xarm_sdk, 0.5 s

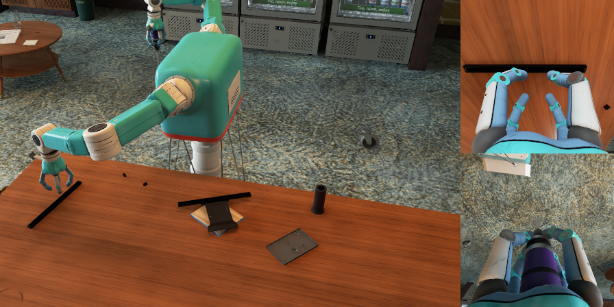R 358 -394 263, -1 0 -100, 78 -63 -1, 22, tips 0 -15 121, 18 0 122, 0 21 122, -18 0 122. L 403 490 73, 0 0 -100, 58 -81 0, 46, tips 0 29 123, 30 0 124, 0 -30 123, -29 0 123. Base. Camera -505 1610 1156, 19 -79 -58, -97 -25 1
right.set_servo_cartesian([357.8, -393.9, 262.6, -179.2, 0.2, 51.2])
right.set_gripper_position(149)
right.move_thumb(0.0, -14.8, 121.3)
right.move_index(18.4, 0.0, 121.9)
right.move_middle(0.0, 20.7, 122.3)
right.move_ring(-18.0, 0.0, 121.8)
left.set_servo_cartesian([402.9, 490.2, 72.8, 179.8, 0.0, 35.4])
left.set_gripper_position(307)
left.move_thumb(0.0, 29.4, 123.3)
left.move_index(29.7, 0.0, 123.6)
left.move_middle(0.0, -29.6, 123.2)
left.move_ring(-29.2, 0.0, 123.3)
base.move(0.0, 0.0, 0.0)

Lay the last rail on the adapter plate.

right.set_servo_cartesian([358.0, -393.8, 263.6, -179.3, 0.2, 51.2])
right.set_gripper_position(49)
right.move_thumb(0.0, 11.2, 102.3)
right.move_index(-18.3, 5.0, 90.6)
right.move_middle(0.0, -18.3, 90.1)
right.move_ring(18.7, 0.0, 90.9)
left.set_servo_cartesian([405.2, 445.9, 95.9, 180.3, 0.1, 35.4])
left.set_gripper_position(308)
left.move_index(28.7, 0.0, 123.6)
left.move_middle(0.0, -29.7, 123.2)
left.move_ring(-29.2, 0.0, 123.2)
